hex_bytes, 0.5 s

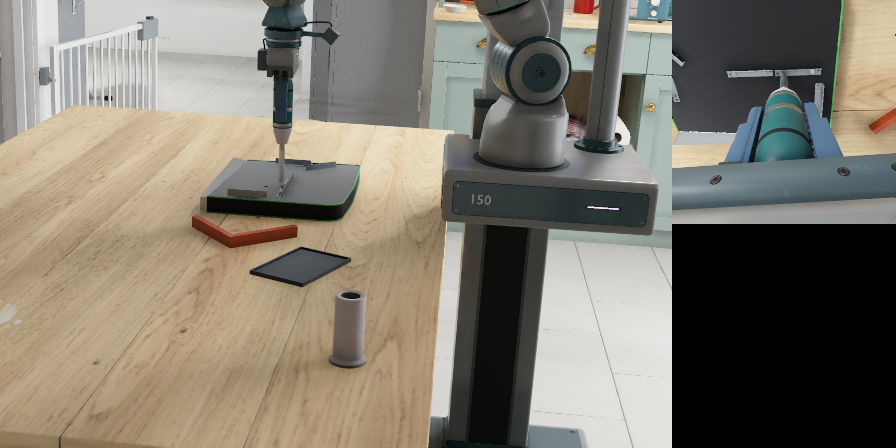R -79 406 2003, 1 100 1, -6 1 -100, 36. Base. Camera 581, 1 29 96, 100 -4 0

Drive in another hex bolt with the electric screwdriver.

815802859800800800C34800800800
